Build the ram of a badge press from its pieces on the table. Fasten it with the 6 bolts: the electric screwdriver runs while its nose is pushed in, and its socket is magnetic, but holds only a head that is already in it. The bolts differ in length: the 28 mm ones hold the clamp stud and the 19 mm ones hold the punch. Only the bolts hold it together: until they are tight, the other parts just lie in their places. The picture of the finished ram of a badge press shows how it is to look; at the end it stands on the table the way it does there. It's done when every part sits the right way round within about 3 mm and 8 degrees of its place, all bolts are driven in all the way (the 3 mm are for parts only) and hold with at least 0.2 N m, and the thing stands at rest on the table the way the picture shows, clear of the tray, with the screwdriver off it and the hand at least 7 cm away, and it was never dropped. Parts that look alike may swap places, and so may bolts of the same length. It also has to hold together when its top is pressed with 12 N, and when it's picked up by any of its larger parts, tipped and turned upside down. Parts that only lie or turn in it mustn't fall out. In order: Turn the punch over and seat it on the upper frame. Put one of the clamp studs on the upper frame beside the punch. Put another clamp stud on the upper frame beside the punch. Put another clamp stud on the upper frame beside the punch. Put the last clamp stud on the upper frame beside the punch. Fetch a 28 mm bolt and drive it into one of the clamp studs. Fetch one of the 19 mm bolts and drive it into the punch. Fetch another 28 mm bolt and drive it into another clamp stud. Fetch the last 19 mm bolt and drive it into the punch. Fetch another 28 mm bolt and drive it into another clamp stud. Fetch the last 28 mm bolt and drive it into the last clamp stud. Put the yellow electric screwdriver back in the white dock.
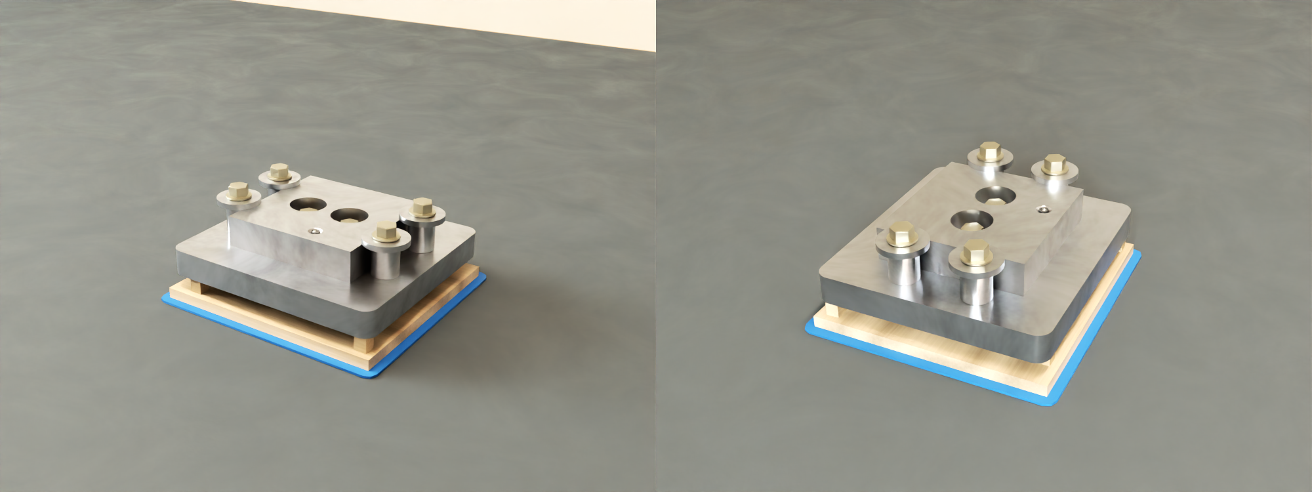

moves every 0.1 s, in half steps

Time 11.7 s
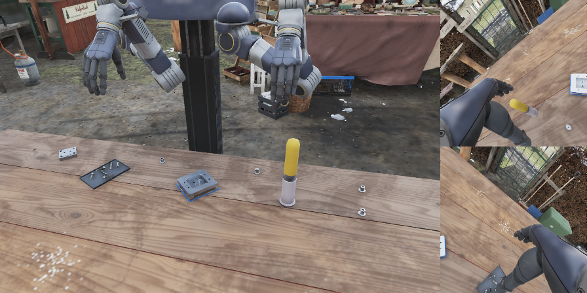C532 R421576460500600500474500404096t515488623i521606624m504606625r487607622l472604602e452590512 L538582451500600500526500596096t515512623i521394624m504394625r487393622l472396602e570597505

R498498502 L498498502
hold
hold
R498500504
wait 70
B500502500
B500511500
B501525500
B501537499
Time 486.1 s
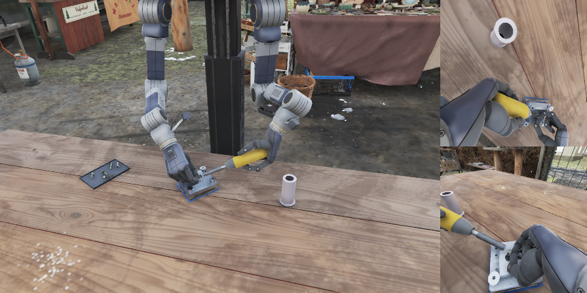C532 R477656448554584504508500400000t518540606i519554607m507545563r490543556l478542551e431618548 L514640451405531495469408523028t515476624i522432624m506434623r490457556l478458551e540620535

R498496502
hold
hold
hold
hold
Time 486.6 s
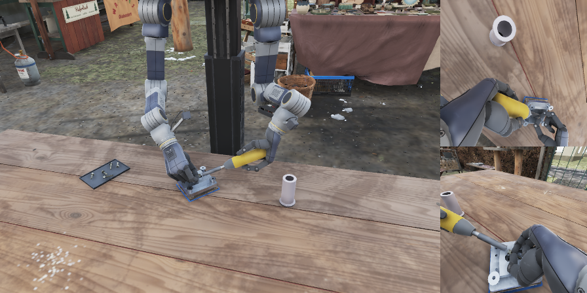C532 R477656448554584504508500400000t518540606i519554607m507545563r490543556l478542551e431618548 L514640451405531495469408523028t515476624i523432624m506434623r490457556l478458551e540620535

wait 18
L498498502
L496498502
L494500503
L494500503m500510496
L495500505
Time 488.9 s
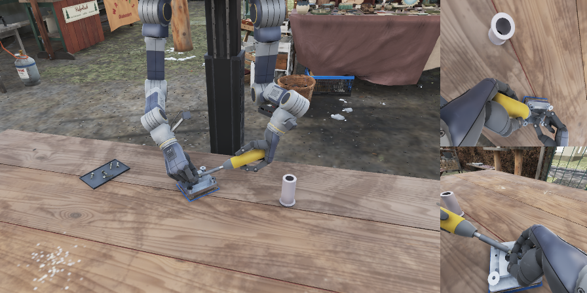C532 R477655448554584504508500400000t518540606i519554607m507545563r490543556l478542551e431618548 L513641451405531495469408523028t515476624i522432624m506434623r490457556l478458551e540620535

L494500503
L494500501
hold
L496498502
hold
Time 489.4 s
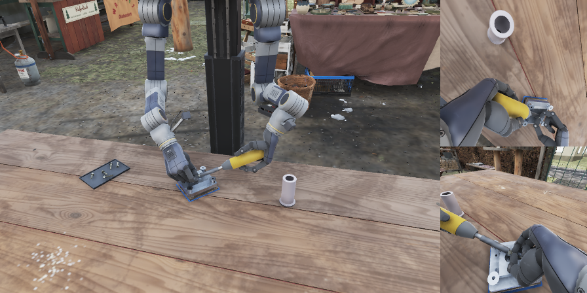C532 R477656448554584504508500400000t517540606i519554607m507545563r490543556l478542551e431618548 L512641451405531495469408523028t515476624i522432624m506434623r490457556l478458551e540620535

Li499514495
L496498502
hold
hold
Li498514496
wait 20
L494496503
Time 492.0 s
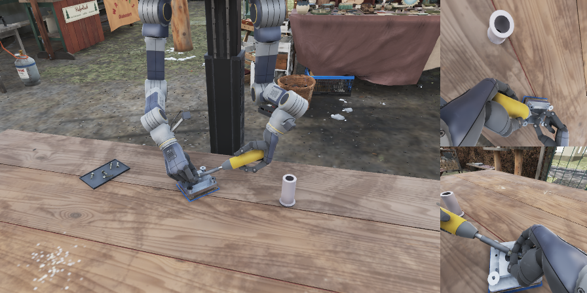C532 R477656448554584504508500400000t517540606i519554607m507545563r490543556l478542551e431618548 L512641451405531495469408523028t515476624i522432624m506434623r490457556l478458551e540620535

hold
L494498503
L492500503
hold
Rt502504498 L492500503
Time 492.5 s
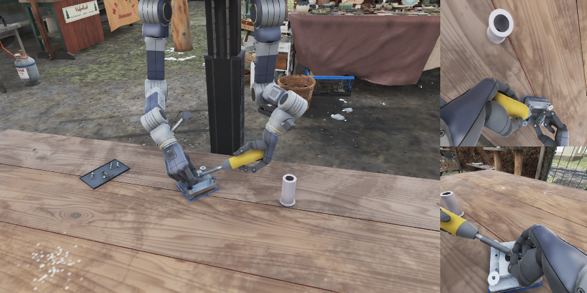C532 R477656448554584504508500400000t516540606i519554607m507545563r490543556l478542551e431618548 L512641451405531495469408523028t514476624i522433624m506434623r490457556l478458551e540620536

L492500503
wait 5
Rt502504499
hold
hold
Lt504474492
Ri502493495
hold
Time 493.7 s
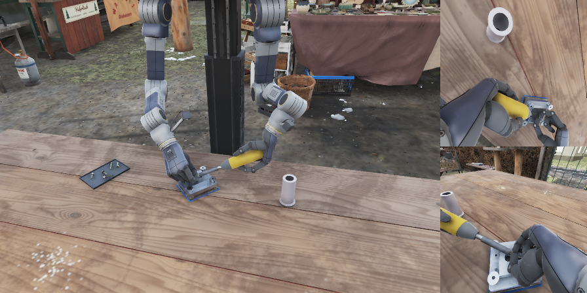C532 R476656448554584504508500400000t517540606i519555608m507545563r490543556l478542551e431618548 L511641451405530495469408523028t514477624i522433624m506434623r490457556l478458551e540620536

hold
hold
hold
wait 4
Ri500494495
hold
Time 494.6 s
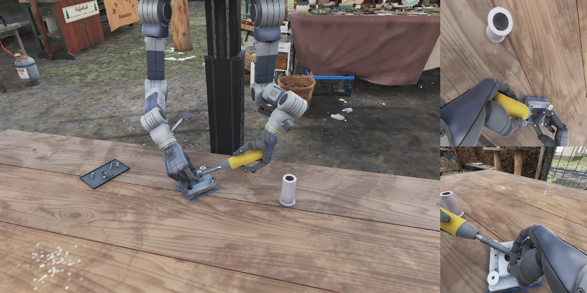C532 R476656448554584504508500400000t517540606i520554608m507545563r490543556l478542551e431618548 L511641451405530495469408523028t514477624i522433624m506434623r490457556l478458551e540620536

hold
hold
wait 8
Rt503504499
hold
L496498502
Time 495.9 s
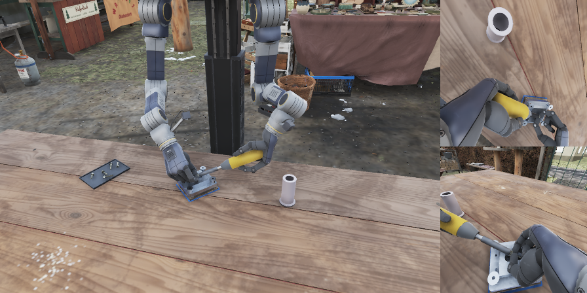C532 R476656448554584504508500400000t517540606i519555608m507545563r490543556l478542551e431618548 L511641451405531495469408523028t514477624i522433624m506434623r490457556l478458551e540620536

L502494502
L512490503
R500498502500500500500 L523486503
R498500502t500504498 L531482506
L533480508
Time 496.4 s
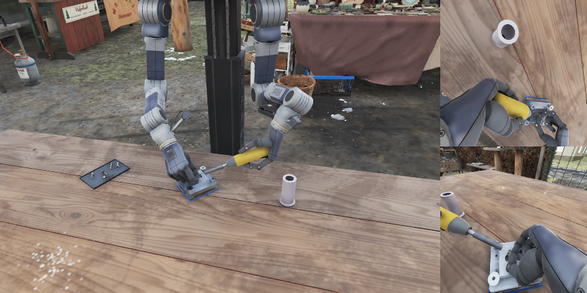C532 R477655448555584505508500400000t519539607i519554606m507545563r490543556l478542551e431618548 L517639452405531495469408523028t515476624i522432624m506434623r490457556l478458551e540620535

R500502504 L535480506
R502498504t499506496i500497500 L535482504
R506494503t499505497 L533484504
R498500502 L496500502
Rt500505497 L482504500
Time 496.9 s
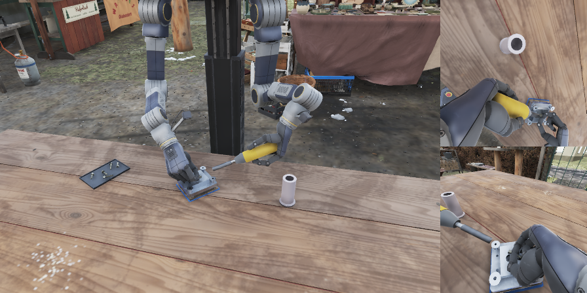C532 R477655448554584504508500400000t518541606i519552606m507545563r490543556l478542551e431618548 L521637452405531495469408523028t515476624i522432624m506434623r490457556l478458551e540620533

hold
R500500502
hold
hold
hold
hold
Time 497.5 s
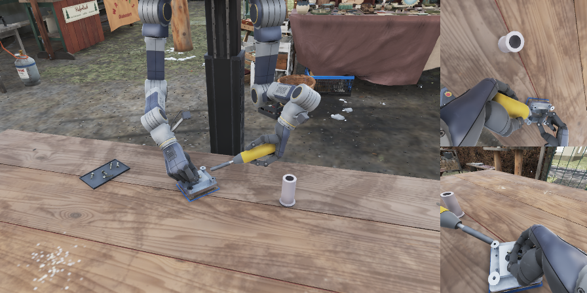C532 R477655448554584505508500400000t518541606i519552606m507545563r490543556l478542551e431618548 L521637452405531495469408523028t515476624i522432624m506434623r490457556l478458551e540620533

hold
hold
hold
hold
hold
Lt502474492
hold
hold
Lt503474492
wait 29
Li499515495
hold
hold
hold
hold
hold
hold
hold
hold
hold
hold
hold
hold
hold
hold
hold
hold
hold
hold
hold
hold
hold
hold
hold
hold
Li498515495
hold
hold
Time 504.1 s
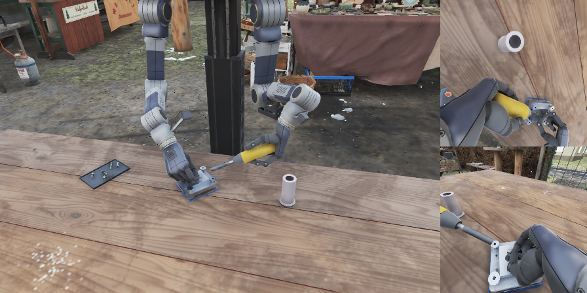C532 R477655448554584505508500400000t518541606i519552606m507545563r490543556l478542551e431618548 L521637452405531495469408523028t515476624i522433624m506434623r490457556l478458551e540620533

hold
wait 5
R498494502500500504500t500503498i500498500m500500502r500499501l501499501
R496488502499502508500t500499500i500503501m500498504r500498504l501497503
R496476500498502514500t499494501i499507502m500499509r500499506l501498507
R494470501499502522500t499496501i499505502m500499506r500499505l500499505
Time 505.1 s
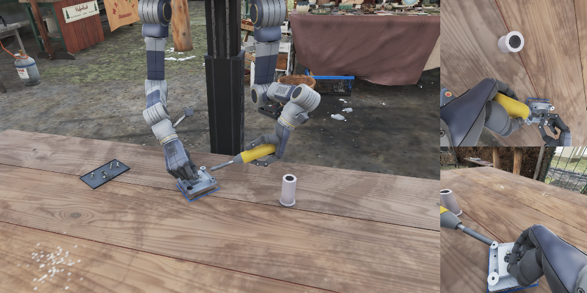C532 R476652448547588504507500400000t518538606i519557607m507543569r490541561l479539556e431618548 L521637452405531495469408523028t515476624i522433624m506434623r490457556l478458551e540620533

R492468501497502527500t500494500i499506501l500500503
R492472501497502529500t500496500m500500502r500500502l500500502
R492480501499502524500m500500502r500500502
R494490501498502518500m500500502r500500502l500500502
R496498502497502512500m500500502r500500502
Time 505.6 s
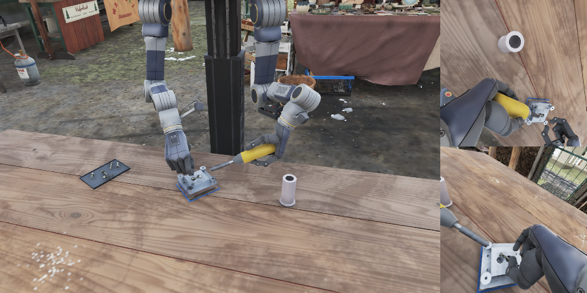C532 R473648448527596501505500400004t517533606i518561608m507543573r490541564l478539559e431618545 L521637452405531495469408523028t515476624i522433624m506434623r490457556l478458551e540620533

R500502504
R500502504r500499501
Rr500499501
hold
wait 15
R500502502
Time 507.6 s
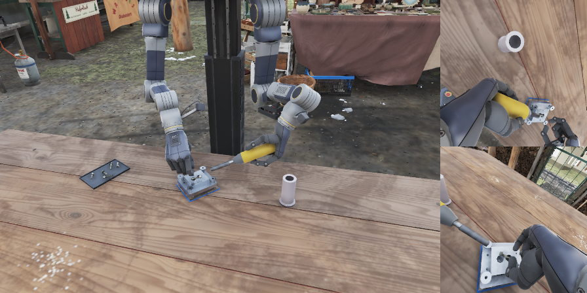C532 R473648448526597501505499400004t517533606i518561608m507543574r490540566l478539559e431618545 L521637452405531495469408523028t515476624i522433624m506434623r490457556l478458551e540620533

R504506502
R508512503
R512518503
R512522503
R508522501
